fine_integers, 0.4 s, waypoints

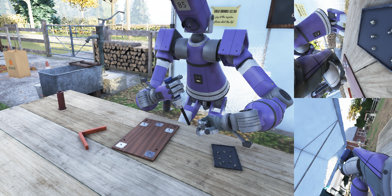R 476 115 291, -54 70 47, 83 55 14, 0, tips 35 65 102, 20 38 67, 6 37 67, -10 34 61. L 475 170 73, 39 -78 -49, 91 41 8, 0, tips 18 -40 106, 19 -53 107, 7 -45 64, -10 -42 57. Base. Camera 1186 430 498, -77 -54 -35, -58 82 0
47551,11506,29128,-4125,-10565,-9623,0,3546,6539,10154,2003,3819,6741,579,3748,6703,-961,3409,6118,47487,17019,7280,12061,17760,-6043,0,1789,-4030,10558,1899,-5317,10726,677,-4469,6381,-1003,-4226,5726,0,0,0

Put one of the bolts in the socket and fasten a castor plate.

47511,13034,28826,-4174,-10654,-9642,0,3480,6832,9971,2016,4519,5743,578,4351,5808,-1106,4419,5329,48050,15327,7396,12207,17253,-6343,0,1762,-4349,10422,1991,-4965,10538,674,-4473,6376,-999,-4155,5790,2,0,1
